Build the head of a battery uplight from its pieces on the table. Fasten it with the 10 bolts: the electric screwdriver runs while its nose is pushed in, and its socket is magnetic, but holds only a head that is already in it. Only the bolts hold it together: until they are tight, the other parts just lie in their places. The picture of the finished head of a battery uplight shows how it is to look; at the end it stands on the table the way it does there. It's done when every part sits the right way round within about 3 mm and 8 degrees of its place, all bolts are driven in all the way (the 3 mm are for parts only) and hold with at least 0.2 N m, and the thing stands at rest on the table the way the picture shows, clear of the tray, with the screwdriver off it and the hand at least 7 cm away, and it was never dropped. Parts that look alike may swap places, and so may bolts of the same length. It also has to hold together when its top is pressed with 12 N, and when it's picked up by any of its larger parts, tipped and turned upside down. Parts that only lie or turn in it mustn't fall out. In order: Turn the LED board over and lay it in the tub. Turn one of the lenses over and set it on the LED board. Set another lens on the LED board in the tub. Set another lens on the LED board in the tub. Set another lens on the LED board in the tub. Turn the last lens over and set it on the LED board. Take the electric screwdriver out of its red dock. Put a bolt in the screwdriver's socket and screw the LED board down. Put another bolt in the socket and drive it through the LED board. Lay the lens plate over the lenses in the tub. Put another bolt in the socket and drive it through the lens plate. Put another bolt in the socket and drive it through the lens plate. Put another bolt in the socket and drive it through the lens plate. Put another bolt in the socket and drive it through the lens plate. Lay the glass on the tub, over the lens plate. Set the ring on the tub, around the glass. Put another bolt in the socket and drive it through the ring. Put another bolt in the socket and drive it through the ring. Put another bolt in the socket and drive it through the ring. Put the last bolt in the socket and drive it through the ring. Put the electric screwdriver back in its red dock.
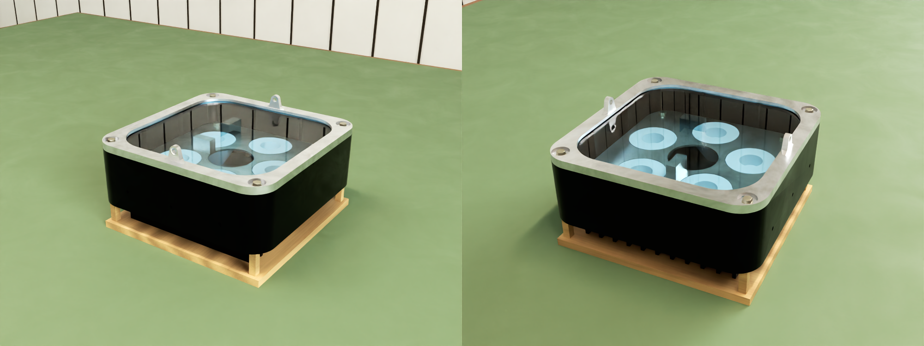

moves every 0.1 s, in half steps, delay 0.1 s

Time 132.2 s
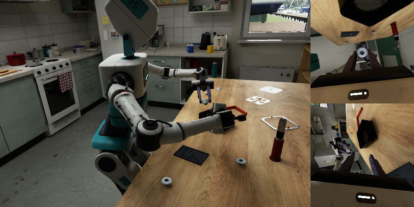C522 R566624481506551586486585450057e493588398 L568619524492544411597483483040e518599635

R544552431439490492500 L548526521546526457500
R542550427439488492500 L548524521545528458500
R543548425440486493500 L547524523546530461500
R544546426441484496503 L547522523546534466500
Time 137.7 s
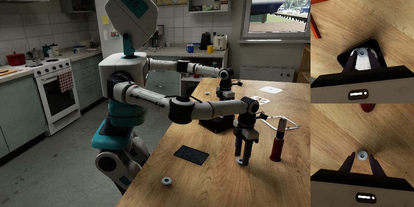C522 R589656444500600501512501401056e519580420 L598650540500600499522499403040e542581591

R500504500
hold
R500502500500498500460
R501500498500498500460
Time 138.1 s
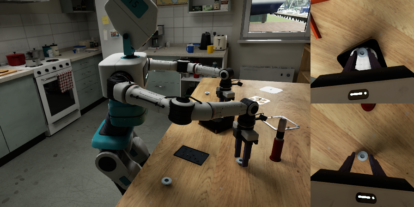C522 R589657444500600501512501401056e519580420 L598650540500600500523500403040e542581591

R501500498500500500460
R502500501500500500460
R502500501500500500490
R500500500500500500490
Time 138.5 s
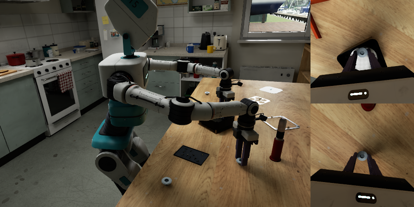C522 R589657444500600501513501401041e519580420 L598650540500600500523500403040e542581591

R500500500500500500490
hold
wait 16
R500498500 L502504501
R500494500 L502500501
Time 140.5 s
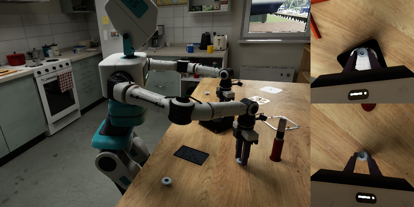C522 R589657444500600501513501401041e519580420 L598650540500600499523500403040e542581591

R501484498
R500472500 L499500502
R498466499 L497500501
R498464499 L498500499500500500514
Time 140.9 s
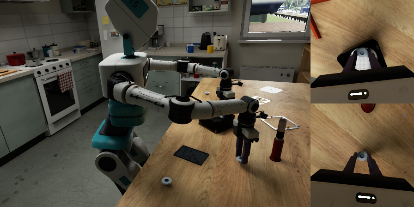C522 R589652444500600501513501401041e519578419 L598650540500600499523500403040e542581591

R500468500 L500502500500500500505
R500476500
R500486500
R500496500
